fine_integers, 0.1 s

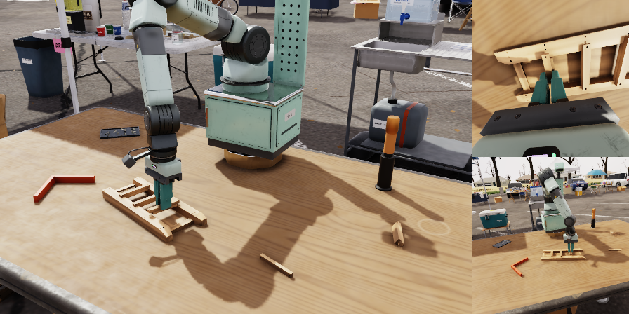R 464 -5 46, 6 -2 -100, -27 -96 0, 11. Camera 1232 675 616, -78 -47 -40, -52 86 0
46373,-529,4625,31031,-4249,903,1067

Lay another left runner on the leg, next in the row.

46364,-559,4356,31085,-4248,471,788
